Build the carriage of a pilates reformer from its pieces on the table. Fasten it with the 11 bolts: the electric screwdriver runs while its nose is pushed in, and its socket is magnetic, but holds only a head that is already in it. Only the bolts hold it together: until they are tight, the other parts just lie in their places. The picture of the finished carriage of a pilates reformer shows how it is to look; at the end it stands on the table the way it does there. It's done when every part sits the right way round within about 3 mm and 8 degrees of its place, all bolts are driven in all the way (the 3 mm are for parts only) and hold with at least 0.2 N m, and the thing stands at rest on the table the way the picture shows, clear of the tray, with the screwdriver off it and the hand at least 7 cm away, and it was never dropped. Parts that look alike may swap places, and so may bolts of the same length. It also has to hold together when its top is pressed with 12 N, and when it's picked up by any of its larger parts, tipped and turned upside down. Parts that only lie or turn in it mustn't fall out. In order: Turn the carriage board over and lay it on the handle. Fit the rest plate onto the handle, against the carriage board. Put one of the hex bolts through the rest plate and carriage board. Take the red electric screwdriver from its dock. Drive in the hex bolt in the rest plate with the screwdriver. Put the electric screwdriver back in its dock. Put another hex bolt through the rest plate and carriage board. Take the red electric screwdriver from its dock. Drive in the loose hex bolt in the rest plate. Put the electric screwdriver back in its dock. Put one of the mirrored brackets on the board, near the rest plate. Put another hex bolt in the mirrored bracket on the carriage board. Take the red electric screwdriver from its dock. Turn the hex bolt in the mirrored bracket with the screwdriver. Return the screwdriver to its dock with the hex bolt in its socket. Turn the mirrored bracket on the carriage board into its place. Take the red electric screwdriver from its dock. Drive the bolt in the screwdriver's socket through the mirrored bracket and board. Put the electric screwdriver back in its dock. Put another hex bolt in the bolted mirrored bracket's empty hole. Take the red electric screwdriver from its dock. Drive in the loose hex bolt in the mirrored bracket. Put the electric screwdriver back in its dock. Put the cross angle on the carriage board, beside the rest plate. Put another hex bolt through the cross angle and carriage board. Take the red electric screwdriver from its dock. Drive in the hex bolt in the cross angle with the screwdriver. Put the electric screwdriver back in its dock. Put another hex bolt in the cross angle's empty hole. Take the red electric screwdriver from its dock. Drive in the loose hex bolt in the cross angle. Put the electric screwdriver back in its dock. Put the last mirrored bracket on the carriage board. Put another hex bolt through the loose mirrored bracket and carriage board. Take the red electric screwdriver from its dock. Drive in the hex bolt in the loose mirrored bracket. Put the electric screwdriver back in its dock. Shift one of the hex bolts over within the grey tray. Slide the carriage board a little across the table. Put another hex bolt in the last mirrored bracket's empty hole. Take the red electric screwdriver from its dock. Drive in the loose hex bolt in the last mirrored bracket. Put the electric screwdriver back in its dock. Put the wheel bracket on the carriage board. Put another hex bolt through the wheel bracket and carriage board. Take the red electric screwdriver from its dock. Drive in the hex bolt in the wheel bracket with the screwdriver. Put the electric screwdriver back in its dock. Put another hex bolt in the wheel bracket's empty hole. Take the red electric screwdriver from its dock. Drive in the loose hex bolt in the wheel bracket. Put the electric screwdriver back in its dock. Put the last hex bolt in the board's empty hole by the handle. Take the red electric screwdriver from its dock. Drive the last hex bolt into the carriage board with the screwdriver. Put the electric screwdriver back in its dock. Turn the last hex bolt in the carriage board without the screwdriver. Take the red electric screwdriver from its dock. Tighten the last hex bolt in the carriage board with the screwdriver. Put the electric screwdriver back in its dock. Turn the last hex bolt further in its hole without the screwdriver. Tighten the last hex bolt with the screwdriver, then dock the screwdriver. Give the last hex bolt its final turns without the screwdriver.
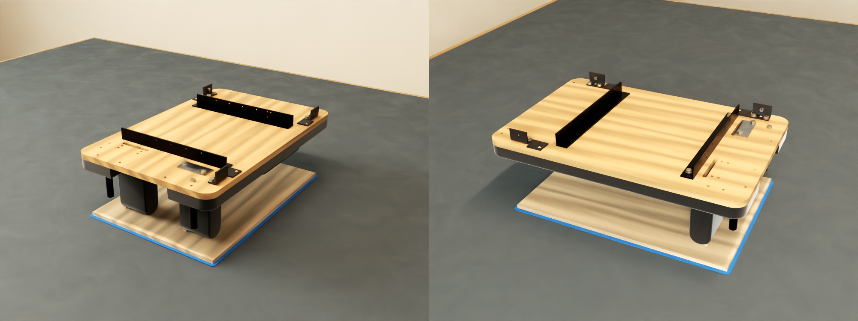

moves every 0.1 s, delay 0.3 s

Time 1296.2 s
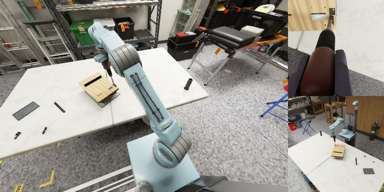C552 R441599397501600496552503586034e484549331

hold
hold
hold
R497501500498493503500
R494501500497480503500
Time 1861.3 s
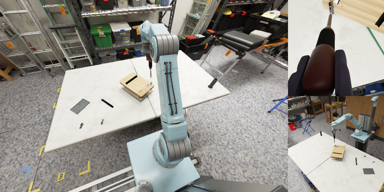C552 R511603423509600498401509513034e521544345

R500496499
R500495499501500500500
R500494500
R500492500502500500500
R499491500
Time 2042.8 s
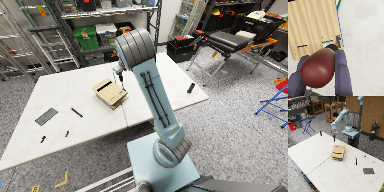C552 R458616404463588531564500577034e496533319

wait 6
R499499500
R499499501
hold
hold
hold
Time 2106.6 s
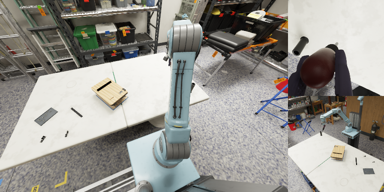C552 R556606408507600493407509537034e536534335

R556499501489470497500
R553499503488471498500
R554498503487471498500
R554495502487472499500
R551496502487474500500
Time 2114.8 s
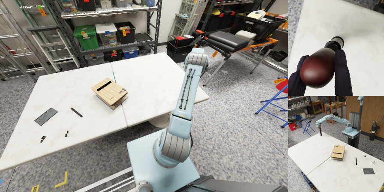C552 R621641411537588470436500423034e568569358

R499501500
hold
R499500501
R499499501
hold
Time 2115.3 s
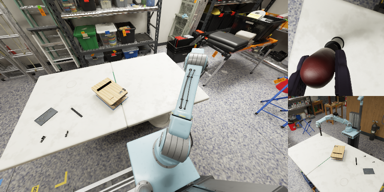C552 R621642411537588470436501423034e568569358

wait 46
R499500501501500501514
R499500501501500501512
hold
hold
R500500499500500500500
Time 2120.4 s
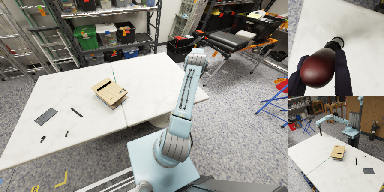C552 R621642411537588469436501423034e568569358

R500500497
R499499497
R499498498
R499495500
R499489499
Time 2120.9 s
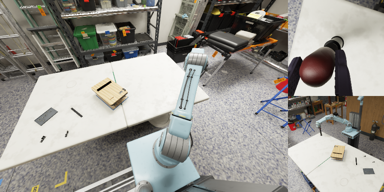C552 R621642411537588470436501423047e568569358

R500483499
R499479499
R499476500
R499474500
R499476499
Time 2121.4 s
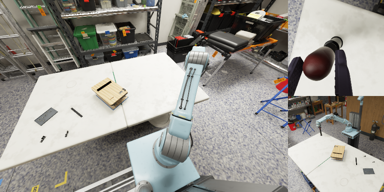C552 R620637410537588470436501423047e567566357

R497481499500499501500
R490489498500497502464
R478497495501494503500
R467501492502491504500
R459502490502489505500
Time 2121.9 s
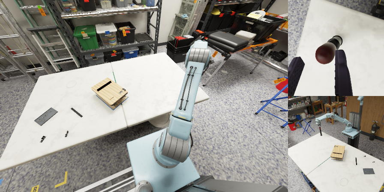C552 R619625410536588470436500423047e565561354

R453504490502487505500
R449506490503486505500
R447506491503486505500
R446505491503486505500
R446505491503486505500
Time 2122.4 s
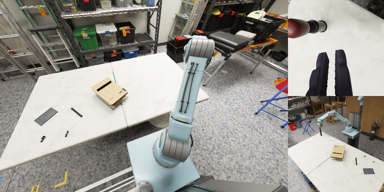C552 R601625406534592480451499413011e557547346

R448506490503486505500
R448507489504486504500
R448507489504486503500
R447505489503486503500
R446504490504486503500
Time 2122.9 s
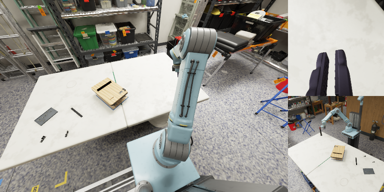C552 R571628401529595494477501403011e547536336

R447503490504486502500
R447503490504485501500
R448504491504485501500
R448503492504485501500
R448503492505486501500
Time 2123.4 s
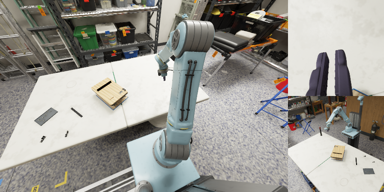C552 R542631395525597509504508400011e537530329

R447503491505486500500
R448503491505486499500
R449503492505485499500
R450504492505485499500
R450505490505486498500
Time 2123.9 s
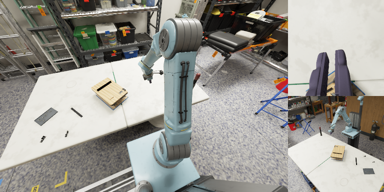C552 R513633391519595523531517406011e526528325

R450506489506487498500e475505498
R449506490506486498500
R449506491506486497500
R448505491506486496500
R448504490506487496500
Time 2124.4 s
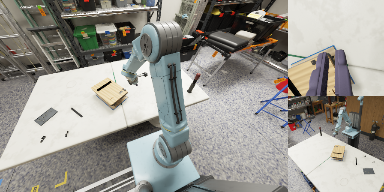C552 R485635386514592537555524420011e512529323

R448503490506487496500
R446504491507487496500
R445506490507487496500
R446505489507487495500
R448503488507487494500
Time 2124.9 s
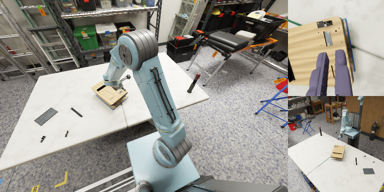C552 R457637381509586550575527440011e496534321

R449503487507488494500
R448505487507488494500
R448505488508488494500
R447504488508488493500
R447503488508489493500
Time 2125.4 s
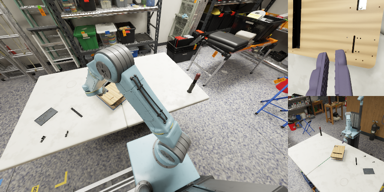C552 R427640375504578562590524463011e477543316

R448503488508489493500
R451505489508490492500
R453510489508490492500
R456519491507491493500
R459528494507492493500
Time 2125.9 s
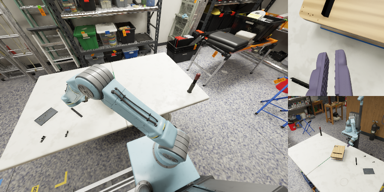C552 R398642368499568573598515487011e459558309

R467538497506493495500
R476546498504495497500
R485547499502498498500
R493544500
R498537500e495530504
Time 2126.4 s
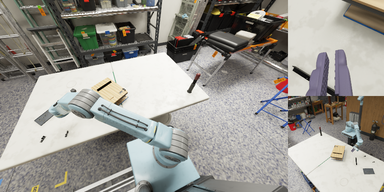C552 R375655364496558581600502503011e444582303

R500529500
R501518500
R500508499500499500500
hold
hold
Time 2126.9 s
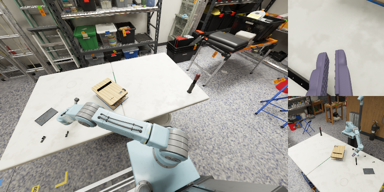C552 R371677363496557582600500505011e438603303

hold
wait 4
B500502500
B500508500
B500518500
B500529500
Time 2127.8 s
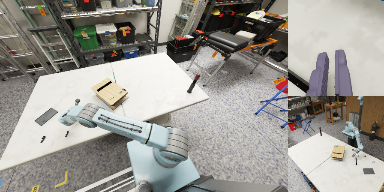C552 R371679363495557582600500506011e438604303

B500539499
B499547499
B499554500
B500559500
B500562499
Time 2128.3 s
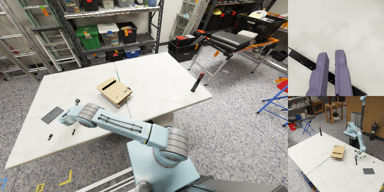C552 R371679363495557582600500506011e440604304

B499564499
B499564500
B500561500
B500556499
B499551499
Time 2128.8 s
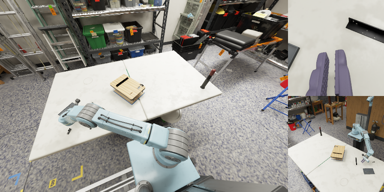C552 R371679363495557582600500506011e442604305

B499543500
B500536500
B500526500
B500515500
hold
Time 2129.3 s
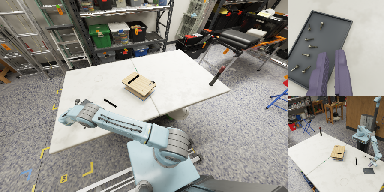C552 R371679363495557582600500506011e440604304

hold
hold
R500500500
hold
hold
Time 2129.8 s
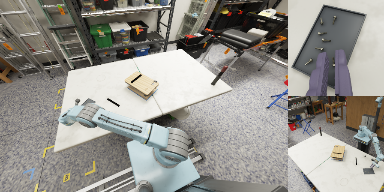C552 R371679363495557582600500506011e438604303

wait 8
R499501499
R496504497
R494508496
R496511497
R499511499
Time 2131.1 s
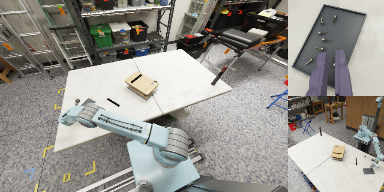C552 R370679363495557582600500506011e438604303

R501509500
R501505500
R501504501
R500503501
hold
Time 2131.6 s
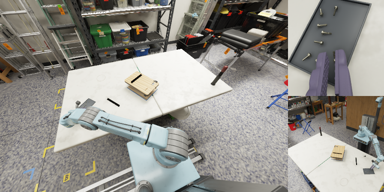C552 R369684362495557582600500506011e437610302

hold
hold
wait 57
R500501500500499500500
R499502499500497500500
R499502499500495500500
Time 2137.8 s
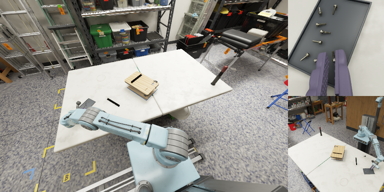C552 R369685362495557582600500506011e437611303

R499502499500495500500
R499503500500496500500
R499503500
R500504500
R500504500
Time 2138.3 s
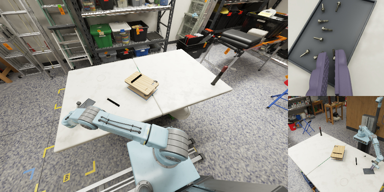C552 R369686362490557581599500513011e437609303

R500503500
hold
R500501500
R500502499
R500502499
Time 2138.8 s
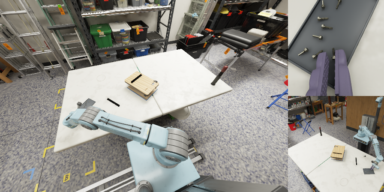C552 R369688362489557581599500514011e437610303

R500501500
R500502500
R500500500
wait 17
R500500501
R499500502
hold
hold
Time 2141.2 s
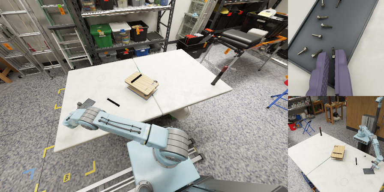C552 R369688362489557581599500514011e437610303

R500500500500500500503
hold
R500500500500500500496
hold
hold
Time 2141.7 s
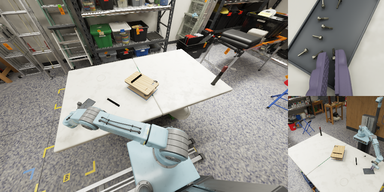C552 R369688362489557581599500514012e437611303

R500499500
hold
R501499499
R501499499
R500497500
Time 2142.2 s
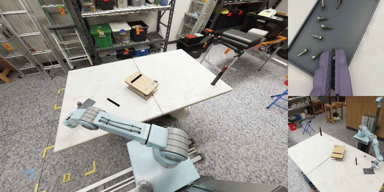C552 R369688362489557581599500514007e437611303

R500496501
R500497500
hold
hold
hold
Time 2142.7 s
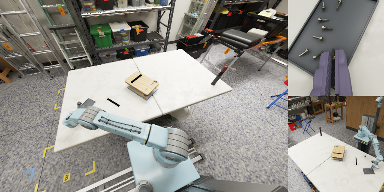C552 R369687362489557581599500514007e437609303

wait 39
R500496500
R500489500
R500481500
R501474500
R506467502499502503500
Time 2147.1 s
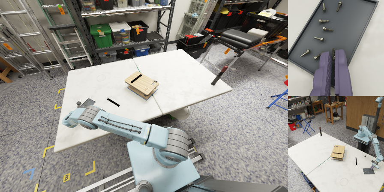C552 R369685362489557581599500514007e438608303

R517461507497507508500
R529463513495511513500
R539475518494515518500
R546486521493519521500e522460520
R549492521492521522500
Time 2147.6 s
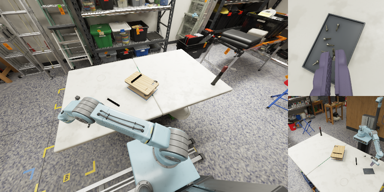C552 R374668364489558580599509507007e440592304

R550494521492521522500
R552496521493522522500
R552497521493523521500
R551498520493523521500
R550498519494524521500e528481522
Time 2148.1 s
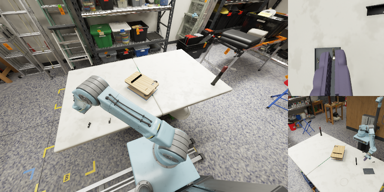C552 R400662375492565575583546469007e453570313

R550498518494524521500
R549498518494524520500
R548497519494524519500
R548498520495525519500
R550498518495525519500
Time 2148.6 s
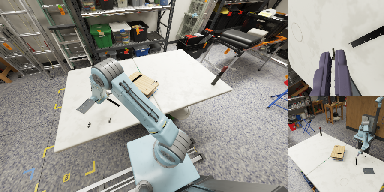C552 R428660385497572570539565435007e467558324

R551499516495525518500
R551498518496526518500
R551498521496527518500
R549497522496526517500
R551498522496526516500
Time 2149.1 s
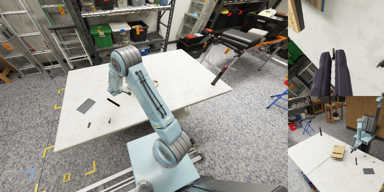C552 R455659395502578563480562424007e485551335

R552498522497527516500
R551498521498527516500
R551497520498527515500
R551497519497528515500
R551497518498528514500
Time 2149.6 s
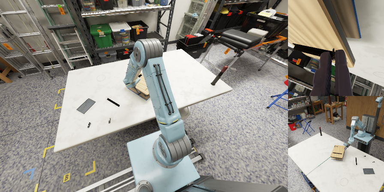C552 R483658406506583556428543445007e506547344

R552498518498528513500
R549498518499528513500
R546498518499527512500
R543497516499525511500
R538498513500522509500
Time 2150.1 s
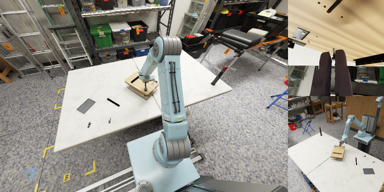C552 R511657416511587548402518490007e525547348

R528499509500516506500
R519502506500511504500
R511506504500506502500
R505507502
R502505501500501500500
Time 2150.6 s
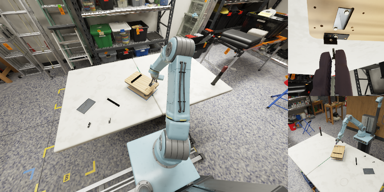C552 R531656423514589543405501530007e540549350

R500502500
hold
R500501499
hold
R500500500
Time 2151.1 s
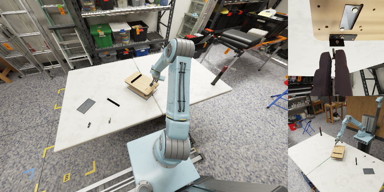C552 R533658424515589542406499534007e541551352

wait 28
R500501500
R500505501
R500508501
R500508501500500501500
R500505500
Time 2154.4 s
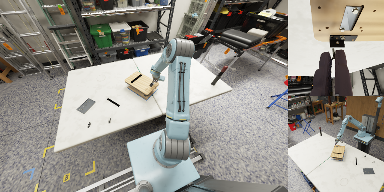C552 R533659424515589542406500534007e541551352

R501504500
R500503500
hold
hold
R500500500
